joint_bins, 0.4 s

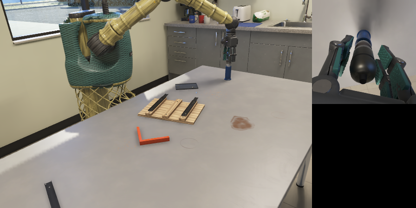R joints 128 -8 19 69 -13 -60 -6, 891 25 910, -1 -3 -100, -51 86 -1, 50. Torso joints 523. Base. Camera 776 -1711 1374, -21 88 -42, 98 21 -6

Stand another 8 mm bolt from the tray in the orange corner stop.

134 129 129 126 129 121 127 129 128 128 128 128
